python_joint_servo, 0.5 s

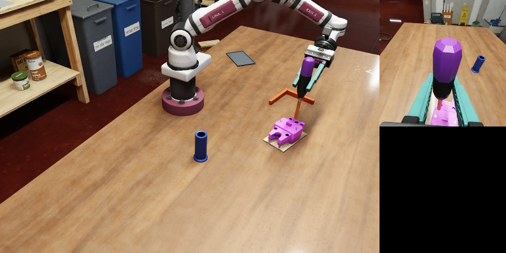R joints -23 50 69 -91 120 -92, 447 -11 994, -9 -87 -49, -100 10 0, 32. Camera 630 -968 1528, -42 68 -61, 85 53 0
arm.servo_j([-0.402, 0.866, 1.206, -1.592, 2.098, -1.610])
arm.gripper.move(0.032)

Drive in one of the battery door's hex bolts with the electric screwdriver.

arm.servo_j([-0.414, 0.935, 1.170, -1.565, 2.051, -1.561])
arm.gripper.move(0.000)
